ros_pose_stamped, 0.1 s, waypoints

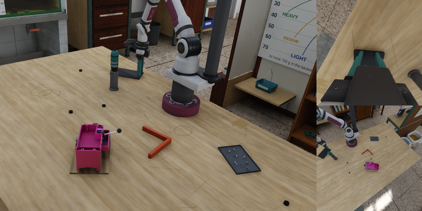R -63 -359 22, 0 0 -100, 83 56 0, 36. Camera 973 785 699, -63 -60 -49, -72 68 9
pose: {position: {x: -0.0633, y: -0.3591, z: 0.0222}, orientation: {x: 0.467, y: 0.884, z: 0.001, w: 0.001}}
gripper: {position: 0.0363}

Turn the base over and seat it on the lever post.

pose: {position: {x: -0.0488, y: -0.3728, z: 0.0481}, orientation: {x: 0.400, y: 0.916, z: 0.002, w: -0.003}}
gripper: {position: 0.0439}
